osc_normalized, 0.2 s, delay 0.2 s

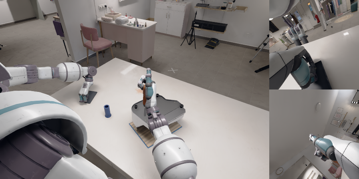R 528 -59 429, -9 94 32, 92 -4 38, 0, tips 84 117 98, 32 53 89, 7 55 86. L 542 451 1, -10 0 -99, 89 45 -9, 0, tips 24 -49 132, 28 -65 135, 9 -54 84. Base. Camera 16 -441 884, 63 46 -63, 58 -81 -1

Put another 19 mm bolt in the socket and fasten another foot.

[0.000, 0.000, 0.000, 0.000, 0.000, 0.000, 1.00, 0.000, 0.000, 0.000, 0.000, 0.000, 0.000, 0.000, 0.000, 0.000, 0.001, -0.001, 0.028, 0.000, 0.000, 0.000, 1.00, 0.000, 0.000, 0.000, 0.000, 0.000, 0.000, 0.000, 0.000, 0.000, 0.000, 0.000, 0.000]
